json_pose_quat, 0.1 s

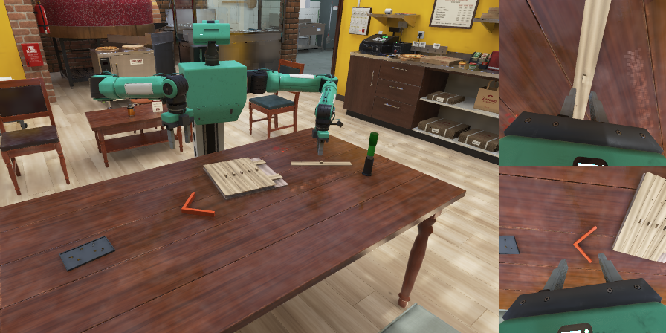R 633 -275 272, 0 0 -100, -50 87 0, 60. L 481 432 69, 0 0 -100, 94 -33 0, 26. Base. Camera 1794 -426 747, -84 31 -45, 34 94 1
{"right": {"position": [0.633, -0.275, 0.272], "rotation": [0.000, -0.259, 0.966, 0.000], "gripper": 0.060}, "left": {"position": [0.481, 0.432, 0.069], "rotation": [0.001, 0.816, 0.578, 0.000], "gripper": 0.026}, "base": [0.000, 0.000, 0.000]}

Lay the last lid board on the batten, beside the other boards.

{"right": {"rotation": [0.000, -0.259, 0.966, 0.001]}, "left": {"position": [0.484, 0.439, 0.050], "rotation": [0.001, 0.814, 0.581, -0.001], "gripper": 0.029}}
